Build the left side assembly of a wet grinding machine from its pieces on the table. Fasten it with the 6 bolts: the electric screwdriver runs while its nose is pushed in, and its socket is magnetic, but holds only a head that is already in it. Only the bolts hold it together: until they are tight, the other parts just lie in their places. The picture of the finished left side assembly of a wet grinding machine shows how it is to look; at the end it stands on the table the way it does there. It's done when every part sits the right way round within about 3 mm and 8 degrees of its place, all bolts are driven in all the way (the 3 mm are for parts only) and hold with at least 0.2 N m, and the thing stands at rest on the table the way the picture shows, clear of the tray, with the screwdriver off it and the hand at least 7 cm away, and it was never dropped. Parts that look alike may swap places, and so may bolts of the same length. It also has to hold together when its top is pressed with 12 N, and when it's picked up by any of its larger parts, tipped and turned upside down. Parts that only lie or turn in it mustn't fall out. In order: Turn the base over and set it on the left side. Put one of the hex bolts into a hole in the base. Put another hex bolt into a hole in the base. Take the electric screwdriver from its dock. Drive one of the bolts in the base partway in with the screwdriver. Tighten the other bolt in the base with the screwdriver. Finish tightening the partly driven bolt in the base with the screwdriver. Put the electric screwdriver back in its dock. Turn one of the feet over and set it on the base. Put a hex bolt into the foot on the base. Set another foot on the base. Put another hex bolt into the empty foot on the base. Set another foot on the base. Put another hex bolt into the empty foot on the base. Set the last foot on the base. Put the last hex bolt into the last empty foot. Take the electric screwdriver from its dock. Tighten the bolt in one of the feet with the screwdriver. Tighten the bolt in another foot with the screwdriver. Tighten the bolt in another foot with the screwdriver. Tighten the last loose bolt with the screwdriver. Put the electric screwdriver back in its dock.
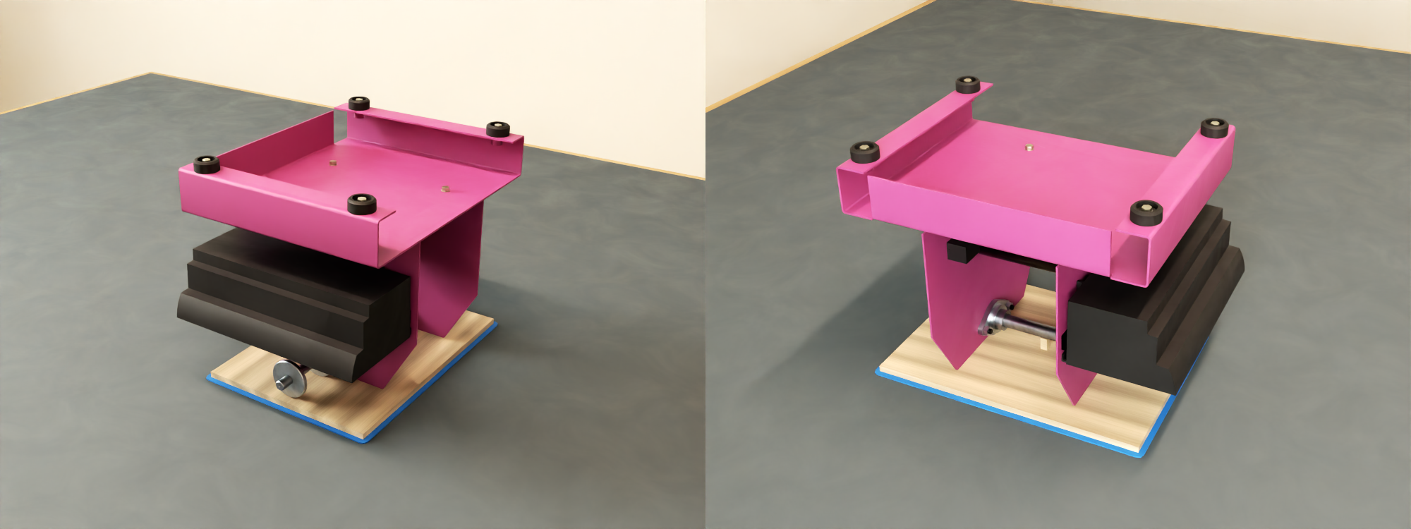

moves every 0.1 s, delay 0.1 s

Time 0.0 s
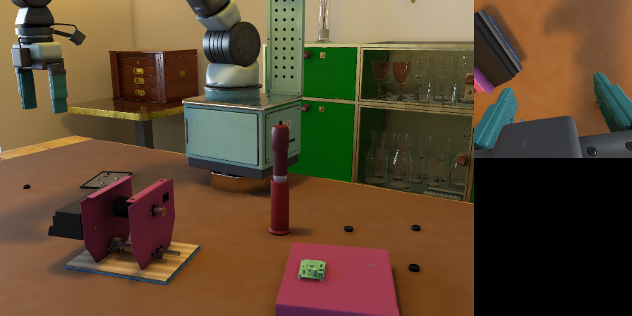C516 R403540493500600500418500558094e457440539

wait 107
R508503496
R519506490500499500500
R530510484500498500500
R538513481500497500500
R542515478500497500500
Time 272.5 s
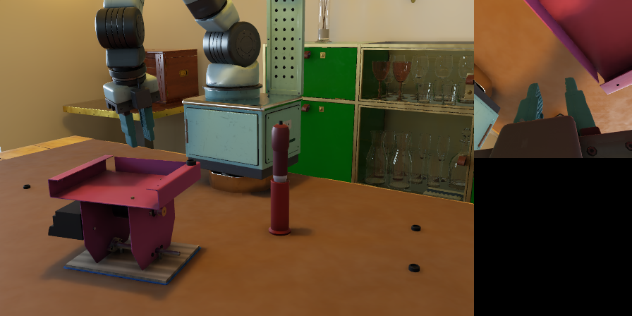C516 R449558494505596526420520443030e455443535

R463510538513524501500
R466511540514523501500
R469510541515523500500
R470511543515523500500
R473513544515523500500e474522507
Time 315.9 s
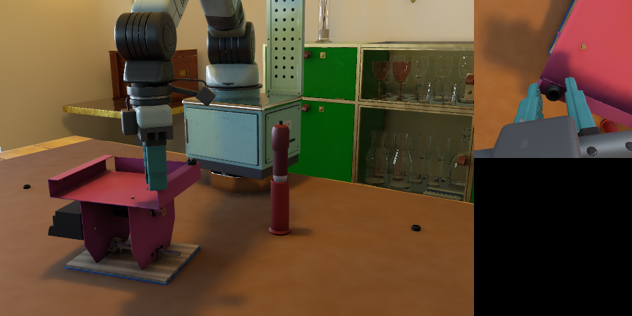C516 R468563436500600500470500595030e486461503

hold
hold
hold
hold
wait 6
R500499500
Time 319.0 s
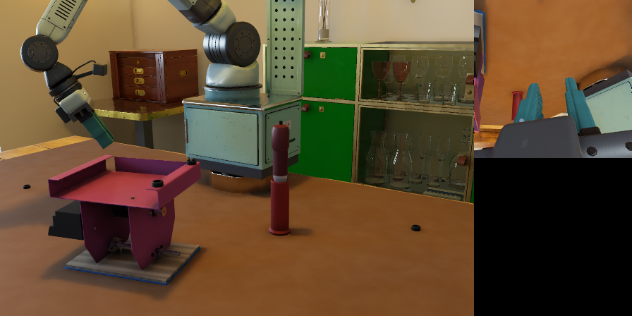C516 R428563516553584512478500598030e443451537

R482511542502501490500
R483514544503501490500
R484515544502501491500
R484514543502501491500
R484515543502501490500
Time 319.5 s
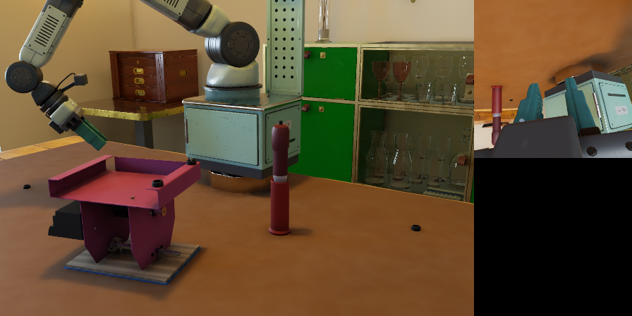C516 R418570540568572513481500598030e428463546

R486517543502501490500
R487519543502502491500
R488520542502501492500
R488522542501501492500
R489525543501501492500
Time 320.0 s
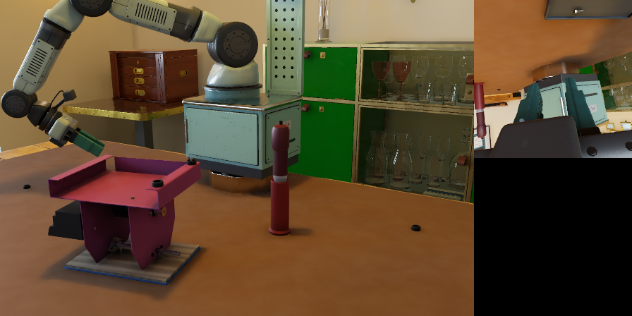C516 R410580563580558514483500599030e415480556

R491526541502501492500
R492525538502501493500
R492523536501501494500
R492521532501500495500
R494519520500500496500
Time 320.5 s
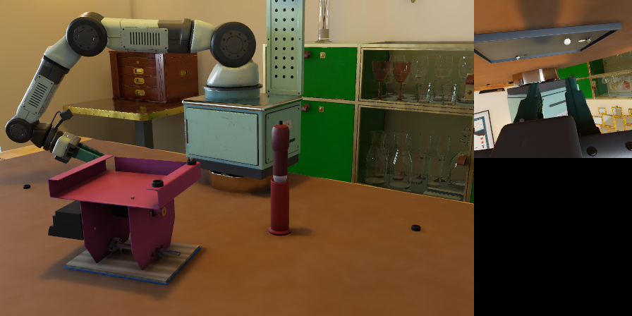C516 R405593585588546513486500599030e408503569

R497516509500500498500
R499511503
R499506501
R500502501
hold
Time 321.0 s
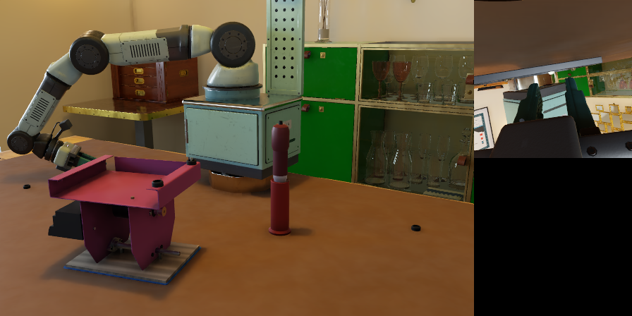C516 R403600589589544513486500599030e407515573

hold
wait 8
R500500500500500500482
R500502500500499500500
R500504500500498500500
R500505500500498500500
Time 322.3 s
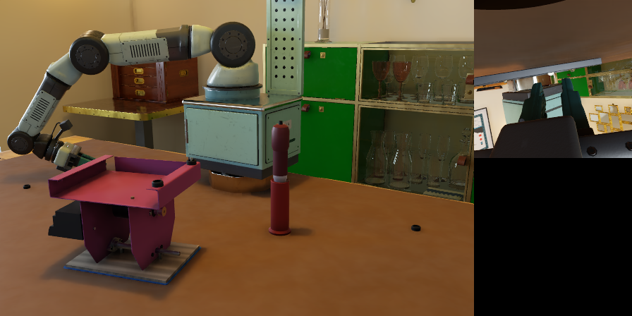C516 R403600589589544514485500599015e407515573

R500505500500498500500
R500504500
R500504500
R500504501
R499503501
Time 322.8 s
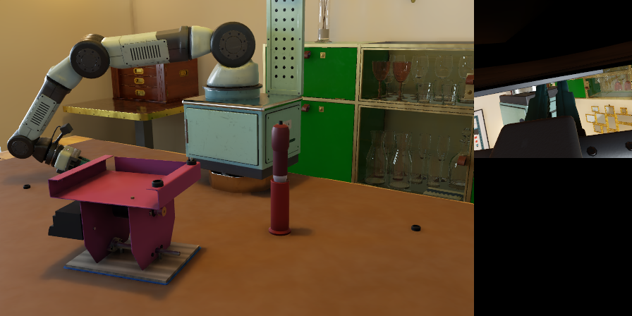C516 R403602589588544516482500598012e407517572

R499502500
R500500500
hold
hold
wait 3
R500500500500500500488
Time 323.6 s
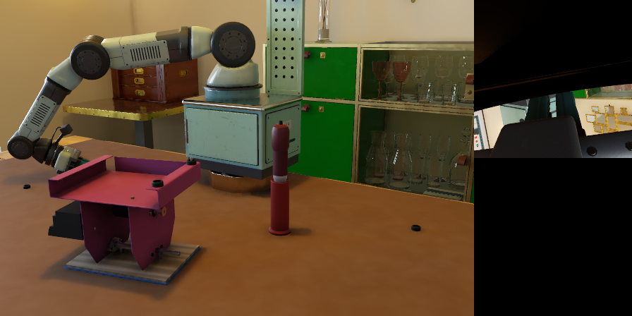C516 R403603589588544516483500598012e407518572

hold
hold
hold
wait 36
R500495499
R501484497500499501500
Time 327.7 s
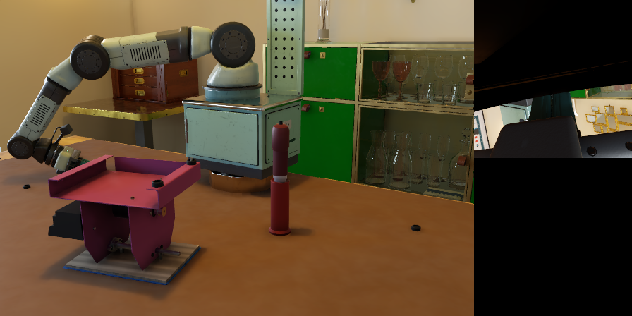C516 R403603589588544516483500598006e407518572

R503474491500498503500
R507471477499496505500
R510470464498495507500
R510471461498494508500
R510471459498494509500
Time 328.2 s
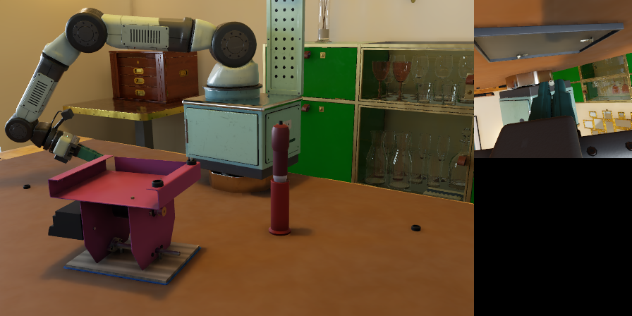C516 R406590580584550520477500597006e409498564

R509473459498493509500
R508476459497493509500
R510477457496493509500
R512479456496493509500
R513480456496492510500
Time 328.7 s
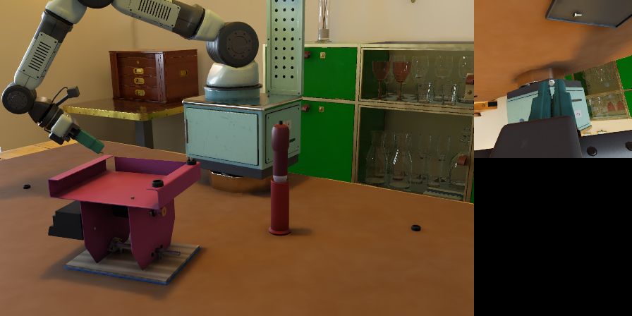C516 R411577560572564526466500594006e420474550

R513479456496492510500
R515478457495492510500
R517480457494492510500
R517483457494492510500
R517486457494492509500
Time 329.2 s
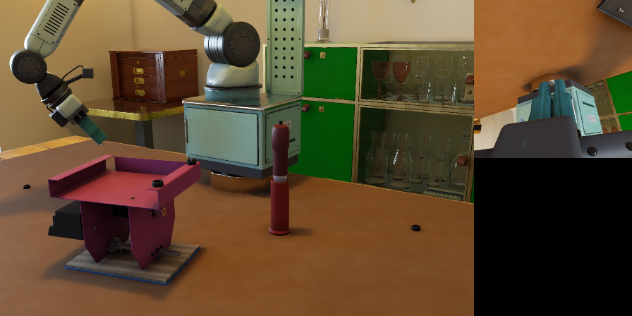C516 R420565534552580530451500587006e436456540

R519486455494492509500
R521486455493492510500
R522486456493492510500
R523487455493491509500
R523490455492491508500
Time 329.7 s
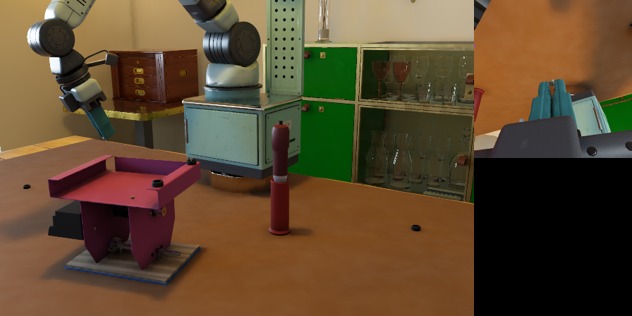C516 R431557509532591526438499578006e453445534

R523492457492492508500
R525492455492492508500
R524494455492492508500
R523494453491492508500
R521494453491492507500
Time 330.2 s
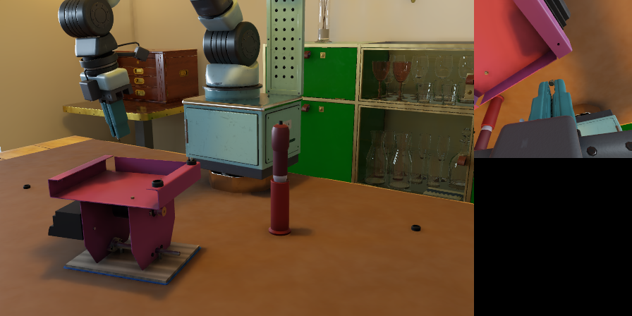C516 R444552485514598516426500567006e466441529

R521495451491492506500
R523496450492493506500
R524498450492493506500
R523499451492493506500
R521497451492494505500
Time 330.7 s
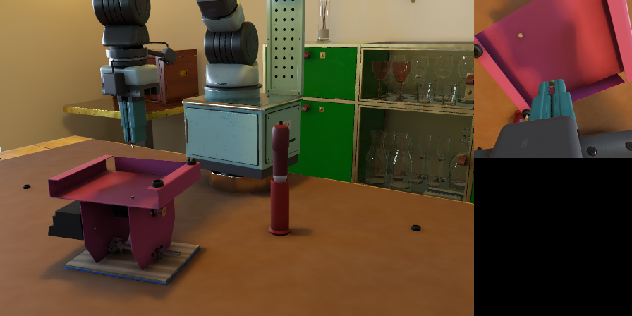C516 R456550461502600503418500557006e475444521

R518497455492494504500
R516501459493494504500
R512506469494496503500
R507512482
R502513493498499501500
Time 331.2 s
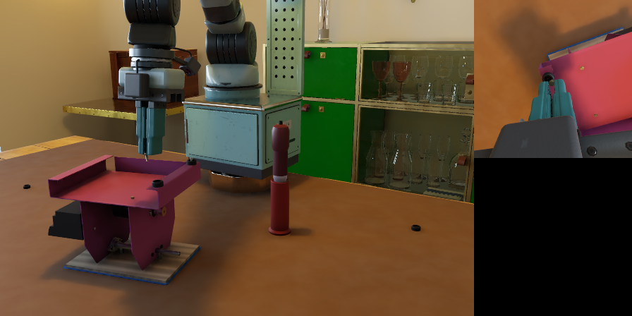C516 R467550435493599488412500547006e482450512

R500509498
R500504500
hold
hold
hold
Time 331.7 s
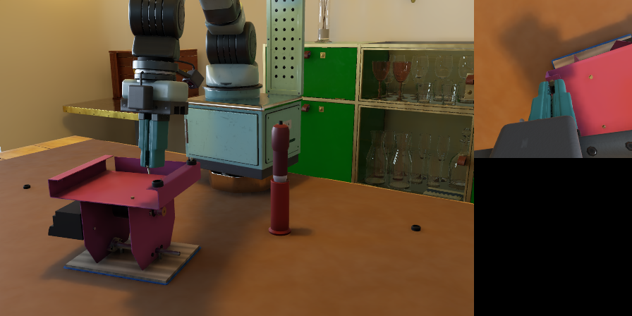C516 R467554434493599486411500546006e482452510

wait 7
R501502501
R502503503
R502503504
R502503504
R502503504
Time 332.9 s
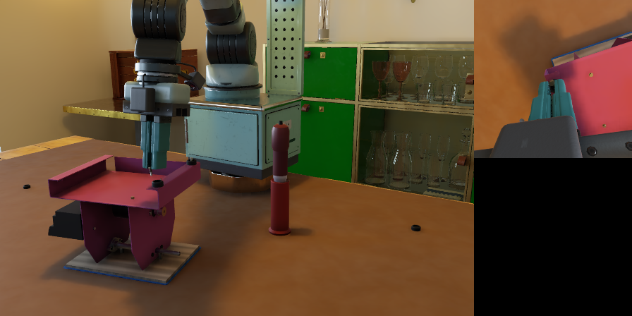C516 R468555435493599486411500546006e482452510

R502503505
R501503505
R501503504
R502503504
R502504503
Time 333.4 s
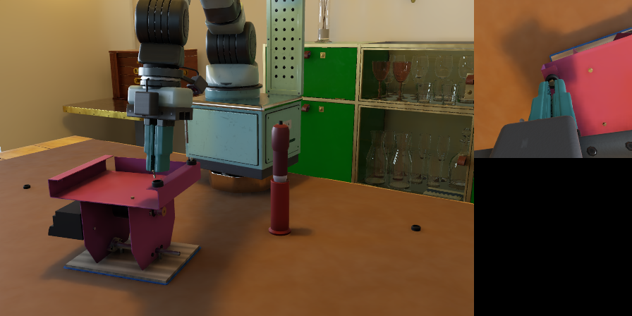C516 R469557437493599486411500546006e483451511

R502504502
R501504502
R500503501
R500502500
R500502500
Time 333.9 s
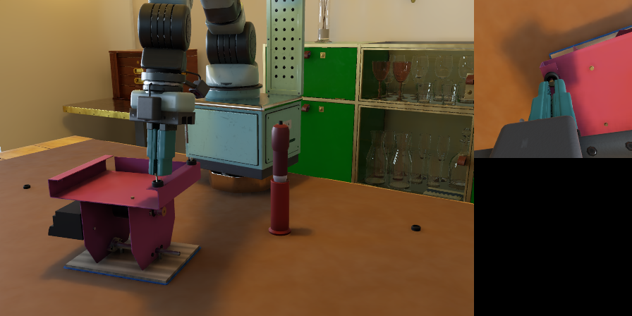C516 R469559438493599486411500546006e483451510

R501503500
R501503500
R500500500
hold
hold
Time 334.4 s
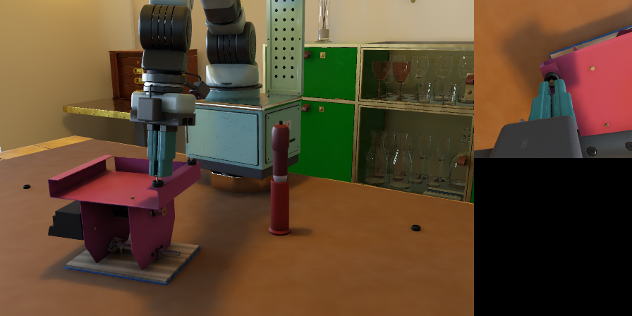C516 R469560438493599486411500546006e483452510

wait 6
R499501500
hold
R499502499
R500501499
R500501498
R501501499
hold
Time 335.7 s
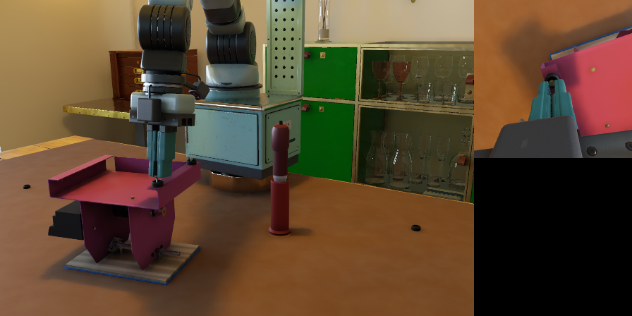C516 R469560438493599486411500546006e483452510

hold
R501501501
hold
R500501501
R499501501
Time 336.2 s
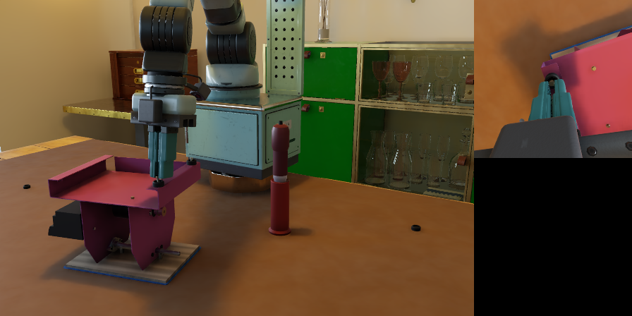C516 R470560438493599486411500546006e483452510

hold
R499501499
hold
R500501499
R500501500
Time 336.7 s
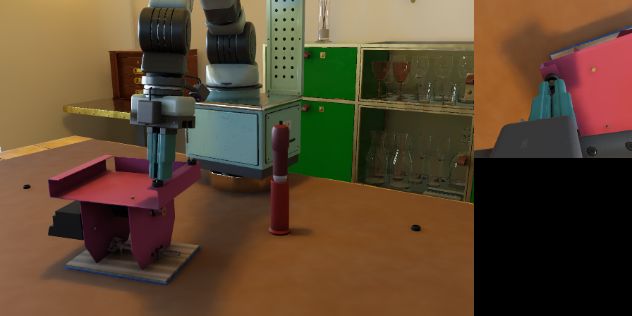C516 R469561438493599486411500546006e483452510

hold
hold
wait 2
Re504500499
hold
hold
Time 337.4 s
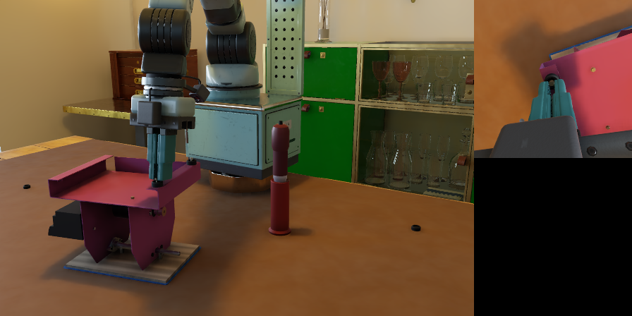C516 R470561438493599486411500546006e484452509

hold
hold
R500501500
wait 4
R500500500500500500520
hold
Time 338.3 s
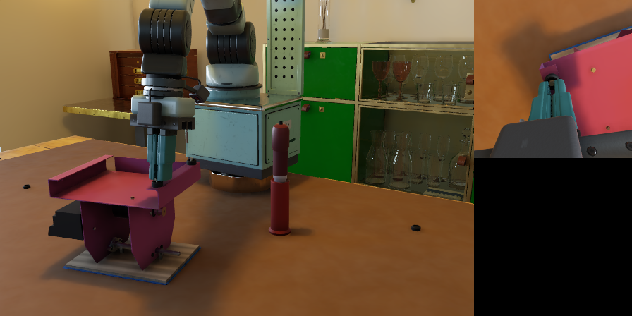C516 R469561438493599486411500546006e484452509

hold
hold
hold
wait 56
R501499500
R503491501
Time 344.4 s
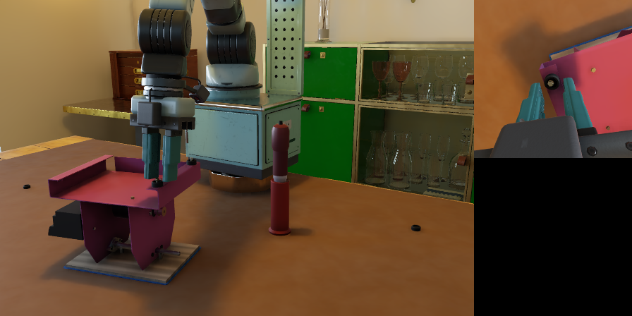C516 R469561438493599486411500546026e484452509

R507484503
R521491508501500499500
R537505514
R544512516501500500500
R547513516502500500538
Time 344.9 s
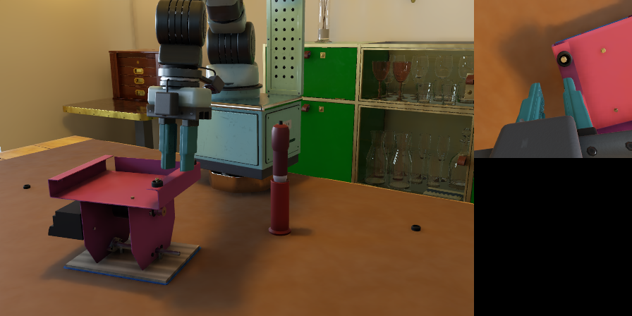C516 R479558442494599487411500546026e489448512

R546514516502500499500
R543514515
R544514516501500499500
R544514516502500499500
R544515515502500499500
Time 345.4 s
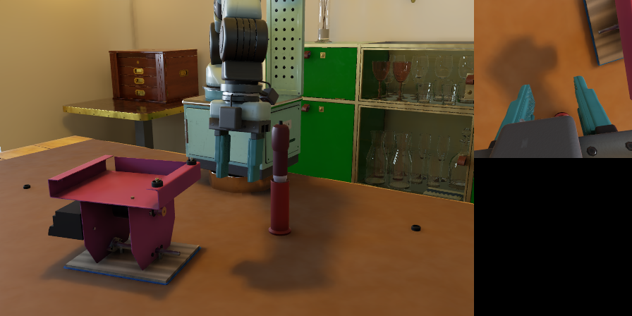C516 R503566451494599489411500546057e503448512

R544516515502500499500
R545515515
R546515516501500499500
R545514516502500499500
R545512516502500499500
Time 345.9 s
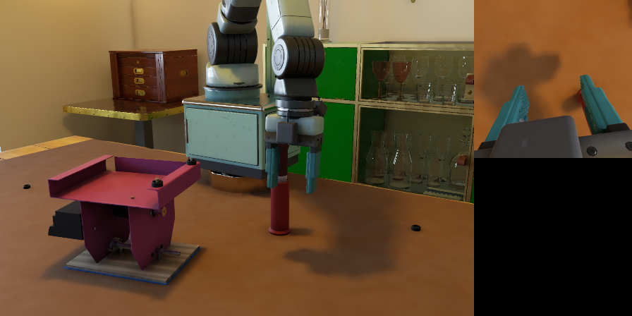C516 R528574459496600492411500546064e518451512

R545510517502500499500
R545511517
R546512517501499498500
R546514517
R544515518502500499500
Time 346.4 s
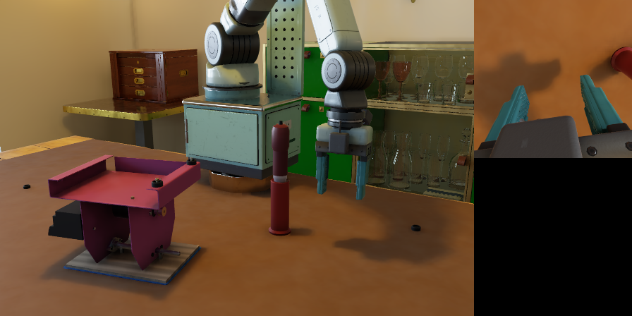C516 R553581469498600495411500546064e533456514

R545515518
R545514516501500499500
R545513515501500499500
R544513514501500499500
R545513514501500499500
